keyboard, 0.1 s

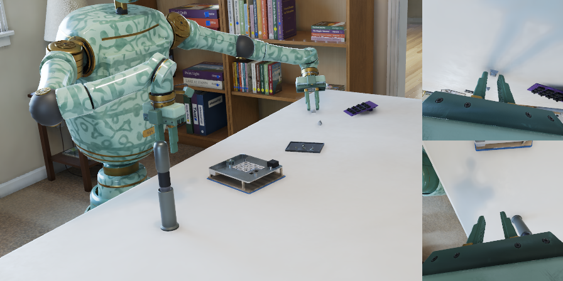R -160 553 1514, 0 100 1, 79 1 -61, 33. L 338 696 2233, -3 77 -64, 100 0 -4, 22. Base. Camera 1476, -3 34 94, 100 8 0

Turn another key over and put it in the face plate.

L> x4
